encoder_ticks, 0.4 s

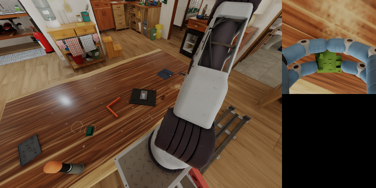R joints 62 51 99 0 30 0, 534 -510 800, 0 0 -100, 47 -88 0, 0, tips 18 -9 130, 18 4 130, -18 25 130, -18 -25 130. Torso joints 442. Base. Head -34 50. Camera 261 147 1408, 53 -36 -77, -56 -83 0
2758,2629,3175,2048,2387,2046,0,18,-9,130,18,4,130,-18,25,130,-18,-25,130,442,0,0,2048,1660,2617

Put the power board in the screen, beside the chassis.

2758,2628,3176,2048,2388,2047,0,18,-8,130,18,2,129,-18,22,129,-18,-24,130,442,0,4,2048,1661,2617
